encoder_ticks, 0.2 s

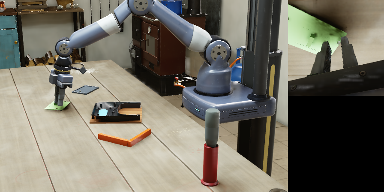R joints 14 62 52 1 57 -28, 680 -147 38, 16 -2 -99, -24 97 -6, 20. Torso joints 430. Base. Camera 966 1583 604, -34 -89 -30, -94 35 -1
2203,2750,2645,2059,2692,1726,20,430,0,0,2048

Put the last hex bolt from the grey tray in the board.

2205,2712,2691,2020,2660,1671,20,430,0,0,2048
